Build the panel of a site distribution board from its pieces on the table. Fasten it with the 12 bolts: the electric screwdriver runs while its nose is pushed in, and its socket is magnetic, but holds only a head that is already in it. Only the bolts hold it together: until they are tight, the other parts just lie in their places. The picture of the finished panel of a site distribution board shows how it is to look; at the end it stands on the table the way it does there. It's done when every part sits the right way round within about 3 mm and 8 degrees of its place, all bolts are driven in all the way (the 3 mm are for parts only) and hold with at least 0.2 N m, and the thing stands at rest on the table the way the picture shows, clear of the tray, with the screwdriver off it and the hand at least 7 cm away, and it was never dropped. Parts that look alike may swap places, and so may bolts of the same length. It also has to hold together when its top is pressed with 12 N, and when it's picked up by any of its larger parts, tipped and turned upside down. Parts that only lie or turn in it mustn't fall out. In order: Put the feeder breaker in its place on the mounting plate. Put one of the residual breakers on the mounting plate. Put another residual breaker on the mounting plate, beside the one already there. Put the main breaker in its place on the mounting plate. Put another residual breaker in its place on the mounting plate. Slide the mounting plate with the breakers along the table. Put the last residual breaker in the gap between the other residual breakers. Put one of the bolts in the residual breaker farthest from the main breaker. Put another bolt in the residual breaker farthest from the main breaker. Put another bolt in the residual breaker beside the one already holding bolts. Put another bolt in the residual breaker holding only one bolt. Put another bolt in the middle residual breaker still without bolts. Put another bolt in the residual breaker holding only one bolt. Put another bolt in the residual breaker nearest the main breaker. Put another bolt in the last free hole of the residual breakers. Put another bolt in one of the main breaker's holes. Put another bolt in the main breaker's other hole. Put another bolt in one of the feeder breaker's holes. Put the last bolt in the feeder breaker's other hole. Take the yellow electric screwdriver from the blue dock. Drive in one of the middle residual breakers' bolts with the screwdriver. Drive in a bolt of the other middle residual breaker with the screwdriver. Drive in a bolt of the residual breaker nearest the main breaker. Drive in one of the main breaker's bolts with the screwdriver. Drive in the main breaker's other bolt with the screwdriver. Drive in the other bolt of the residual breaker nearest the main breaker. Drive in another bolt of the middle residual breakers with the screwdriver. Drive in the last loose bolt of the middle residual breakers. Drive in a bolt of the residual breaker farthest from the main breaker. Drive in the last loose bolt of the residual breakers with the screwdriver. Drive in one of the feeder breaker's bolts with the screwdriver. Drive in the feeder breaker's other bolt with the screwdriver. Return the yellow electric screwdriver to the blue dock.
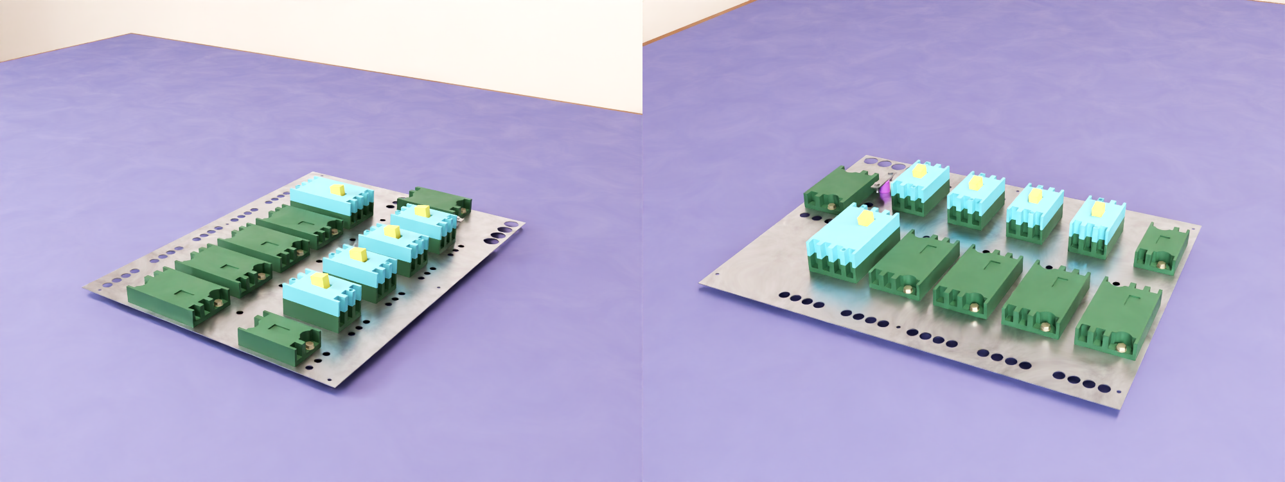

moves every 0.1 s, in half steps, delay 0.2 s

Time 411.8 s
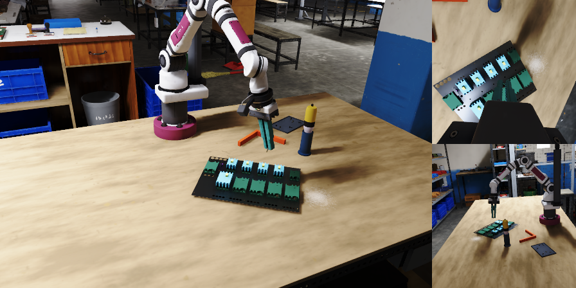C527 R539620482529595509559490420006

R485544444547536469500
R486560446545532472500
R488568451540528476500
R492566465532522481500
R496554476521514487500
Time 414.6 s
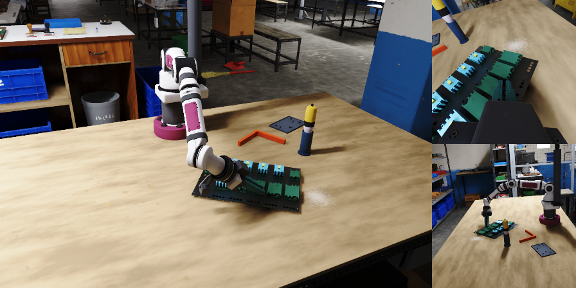C527 R534642462568563537525527407006

hold
R500502500
R499498498
hold
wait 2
R500502500
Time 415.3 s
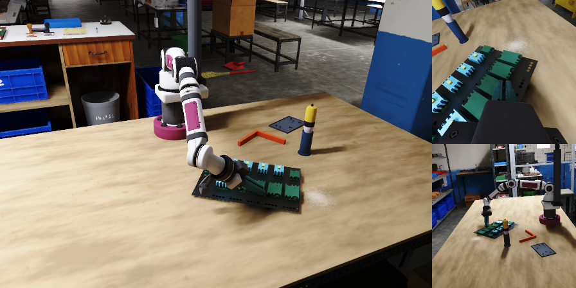C527 R534642462568563537525527407006

R500504500
R500504500
hold
hold
hold
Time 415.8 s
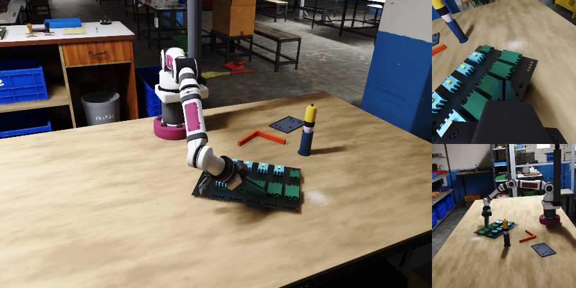C527 R534643462568563537525527407006

hold
hold
hold
hold
hold
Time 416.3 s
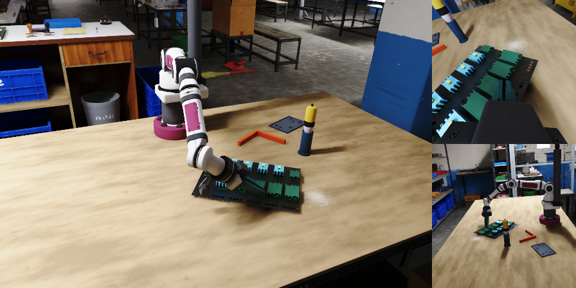C527 R534643462568563537525527407006

hold
R500500500500498500514
R500500500500498500504
hold
hold
